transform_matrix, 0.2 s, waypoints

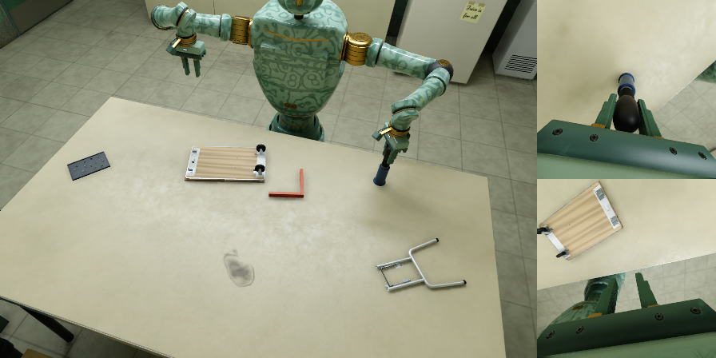R 399 -330 1072, 0 0 -100, 0 -100 0, 32. L 444 438 900, -1 0 -100, -89 -45 0, 34. Base. Camera 1458 290 1854, -62 -19 -76, -29 96 1
right matrix: 1.000 0.003 -0.002 0.399 0.003 -1.000 -0.001 -0.330 -0.002 0.001 -1.000 1.072; gripper: 0.032
left matrix: 0.450 -0.893 -0.005 0.444 -0.893 -0.450 0.002 0.438 -0.005 0.004 -1.000 0.900; gripper: 0.034
base: 0.000 0.000 0.000

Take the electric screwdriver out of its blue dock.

left matrix: 0.450 -0.893 -0.002 0.446 -0.893 -0.450 0.003 0.439 -0.003 0.001 -1.000 0.905; gripper: 0.024
